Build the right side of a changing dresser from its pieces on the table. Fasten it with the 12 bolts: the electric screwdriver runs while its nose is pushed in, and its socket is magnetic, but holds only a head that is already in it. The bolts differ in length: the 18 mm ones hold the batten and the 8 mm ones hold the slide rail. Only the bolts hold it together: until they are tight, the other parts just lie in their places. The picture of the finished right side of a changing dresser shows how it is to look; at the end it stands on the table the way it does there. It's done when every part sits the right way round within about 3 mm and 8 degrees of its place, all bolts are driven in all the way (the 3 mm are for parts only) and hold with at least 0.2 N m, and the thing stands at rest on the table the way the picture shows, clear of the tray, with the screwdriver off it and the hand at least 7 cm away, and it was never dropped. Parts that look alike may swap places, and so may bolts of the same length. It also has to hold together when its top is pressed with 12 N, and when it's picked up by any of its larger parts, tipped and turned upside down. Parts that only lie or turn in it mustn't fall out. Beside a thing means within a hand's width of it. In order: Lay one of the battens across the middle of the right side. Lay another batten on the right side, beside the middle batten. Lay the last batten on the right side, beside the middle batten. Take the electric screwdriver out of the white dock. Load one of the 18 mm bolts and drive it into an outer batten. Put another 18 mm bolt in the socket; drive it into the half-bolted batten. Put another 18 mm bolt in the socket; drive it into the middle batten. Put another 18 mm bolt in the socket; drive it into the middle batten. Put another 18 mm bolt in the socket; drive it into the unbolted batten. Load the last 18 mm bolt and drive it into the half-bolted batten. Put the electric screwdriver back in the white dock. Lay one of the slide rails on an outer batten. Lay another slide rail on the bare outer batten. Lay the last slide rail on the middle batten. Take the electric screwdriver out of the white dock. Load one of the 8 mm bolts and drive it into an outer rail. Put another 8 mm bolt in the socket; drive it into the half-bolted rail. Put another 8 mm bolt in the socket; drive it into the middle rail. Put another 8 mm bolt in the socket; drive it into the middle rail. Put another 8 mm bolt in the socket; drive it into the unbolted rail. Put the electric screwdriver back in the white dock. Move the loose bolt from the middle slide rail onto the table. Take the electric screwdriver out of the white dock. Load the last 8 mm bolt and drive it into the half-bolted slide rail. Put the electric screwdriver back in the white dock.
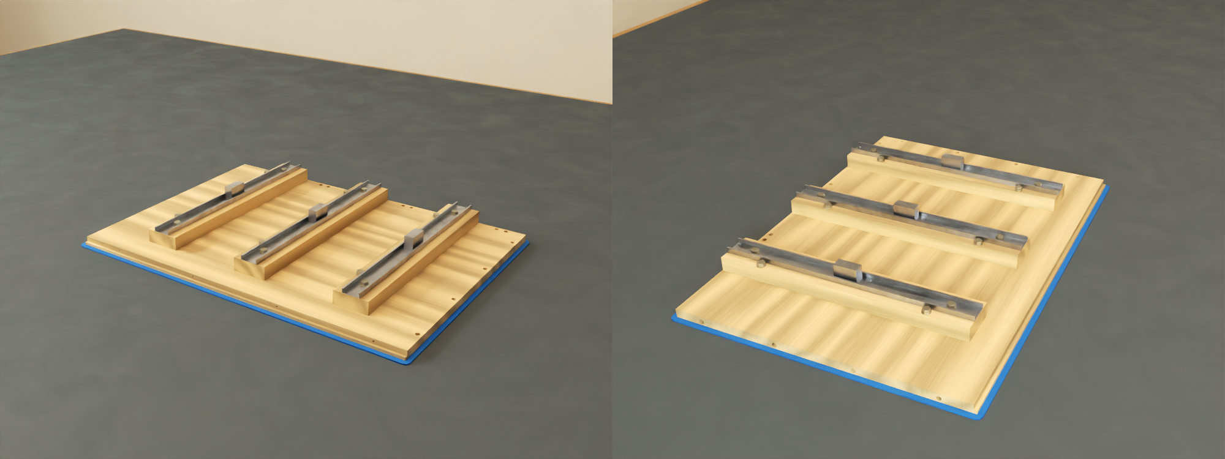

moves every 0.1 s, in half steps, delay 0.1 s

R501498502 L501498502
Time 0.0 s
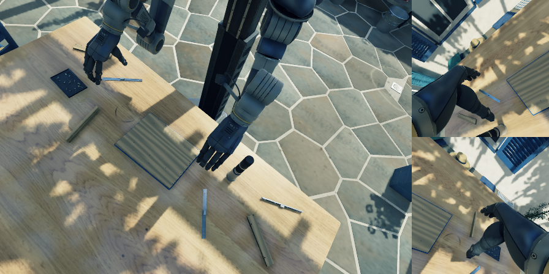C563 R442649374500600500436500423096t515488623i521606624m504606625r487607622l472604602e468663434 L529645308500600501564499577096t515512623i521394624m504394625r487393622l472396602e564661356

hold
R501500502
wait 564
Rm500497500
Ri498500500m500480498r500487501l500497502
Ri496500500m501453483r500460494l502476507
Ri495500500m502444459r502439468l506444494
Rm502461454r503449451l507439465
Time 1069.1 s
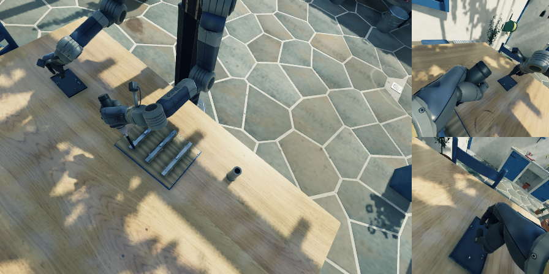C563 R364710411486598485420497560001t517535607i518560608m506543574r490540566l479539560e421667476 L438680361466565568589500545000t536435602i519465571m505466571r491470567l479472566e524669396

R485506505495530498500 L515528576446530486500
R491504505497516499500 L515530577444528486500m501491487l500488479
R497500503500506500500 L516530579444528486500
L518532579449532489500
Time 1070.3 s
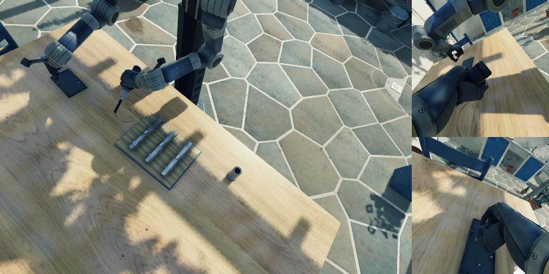C563 R360712412483598487437500578001t517535607i518560608m506543574r490540566l479539560e416664470 L450704406490596526588521458000t536435602i520465571m506466571r491470567l479471565e533670429

L516522550526546518500m499491487
L513516542520536514500
L509508531512522509500t497495497l498488480
L507502519504510505500
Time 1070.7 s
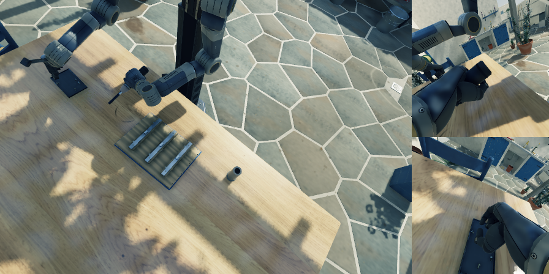C563 R360712412483598487437500578001t517535607i518560608m506543574r490540566l479539560e416665470 L452710418491587548566541437000t536435602i520465571m505466571r491470567l479471565e531671422

L505500509501504502500
hold
Ll499488480
hold
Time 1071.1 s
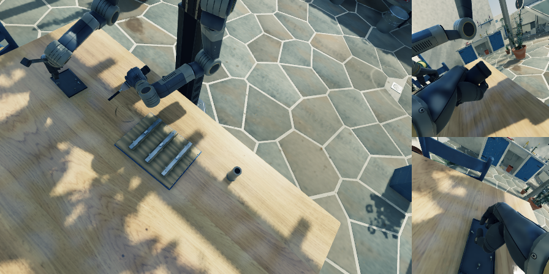C563 R360712412483598487437500578001t517535607i518560608m506543574r490540566l479539560e416665470 L453710420492586551562544435000t536435602i520465571m505466571r491470567l479472565e531671421

hold
Lm500491487
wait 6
Lt498494497
hold
hold
hold
Lm501491487
hold
hold
hold
hold
Lm500491487
hold
Ll500488480
hold
hold
Lm499491487
Ll499488480
hold
hold
Lt498493496
hold
hold
hold
R503500501 Lm500491487
R503512501500496500500
R501528502500490500500
R499542503500488500500 Ll498488480
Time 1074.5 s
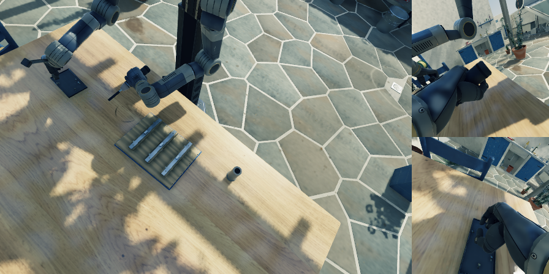C563 R360713412484598487436500577001t517535607i518560608m506543574r490540566l479539560e417665470 L453710420492586551562544435000t536435602i520465571m505466571r491470567l479471565e531671421

R501550502500486500500
R500542500
R501532502
R501522502e494498500
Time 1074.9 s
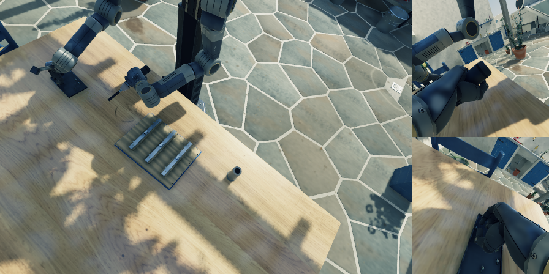C563 R360723412485598485430500571001t517535607i518560608m506543574r490540566l479539560e419666471 L453710420492586551562544435000t536435602i520465571m505466571r491470567l479472565e531671421

R503514501 Lt497494495l499488481
R503508501
R503506501t500499500
R501506502500498500500
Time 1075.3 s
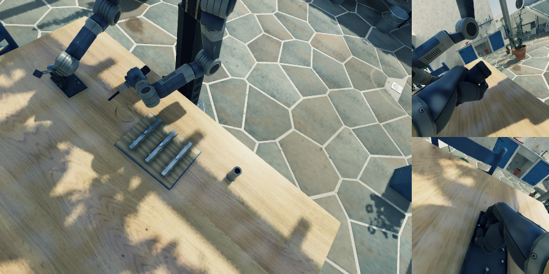C563 R360727412485598485430500571001t517536606i518560608m506543574r490540566l479539560e418666471 L453710420492586551562544435000t536434601i520465571m505466571r491470567l479471565e531671421

hold
R503506501500500500500
Lt498495498m501491487
Rt501498502
hold
Ri499500501 Li502492485
hold
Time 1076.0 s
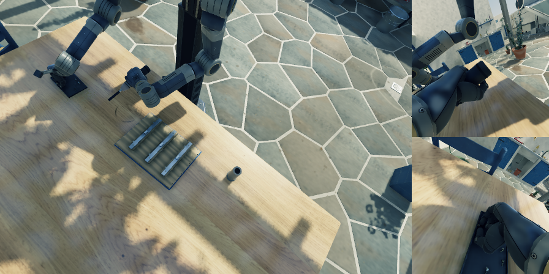C563 R360727412484598485430500571001t518535606i518559607m506543574r490540566l479539560e418666471 L453710420492586551562544435000t536435602i520465571m506466571r491470567l479471565e531671421

Lm500491487
hold
Rt500497502i499500501
Rt500499502i499499501
Rt500503501i500495501
R503506501 Lm499491487
Rt500503500i501495500
Rt500502500i501495500
Rt500497500i500500501
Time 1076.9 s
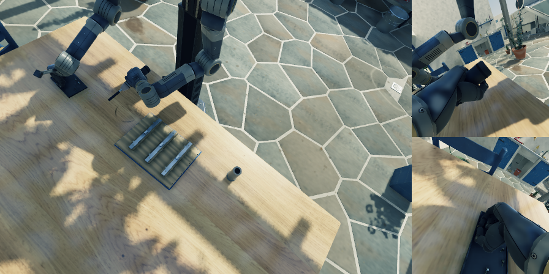C563 R360727412484598485430500571000t518538606i519555608m506543574r490540566l479539560e418666471 L453710420492586551562544435000t536435602i520465571m505466571r491470567l479471565e531671421

Rt500499499i500499499r500500499l500500499 Ll500488480
Rt500501498i500498498m500500497r500500497l500500497
Rt500503499l501500497
R503500503t501504499i501497499m500500497r500500497
